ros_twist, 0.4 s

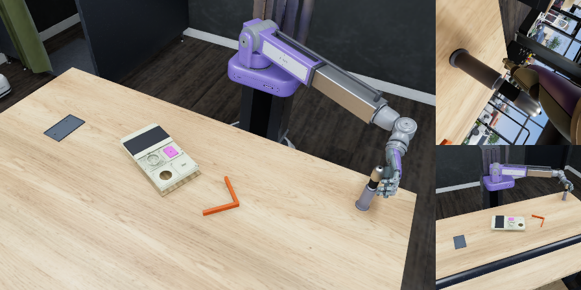R 543 642 137, 71 -63 -31, 62 77 -15, 0, tips 65 96 80, 23 89 110, 5 93 116, -14 87 111, -33 76 96. Base. Camera 1410 559 1021, -61 -35 -71, -50 87 1

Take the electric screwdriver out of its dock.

twist: {linear: {x: 0.000, y: -0.025, z: 0.000}, angular: {x: 0.00, y: 0.00, z: 0.00}}
gripper: {position: 0.000}
thumb: {thumb_x: 0.000, thumb_y: 0.000, thumb_z: 0.000}
index: {index_x: 0.000, index_y: 0.000, index_z: 0.000}
middle: {middle_x: 0.000, middle_y: 0.000, middle_z: 0.000}
ring: {ring_x: 0.000, ring_y: 0.000, ring_z: 0.000}
little: {little_x: 0.000, little_y: 0.000, little_z: 0.000}
cmd_vel: {linear: {x: 0.000, y: 0.000}, angular: {z: 0.000}}
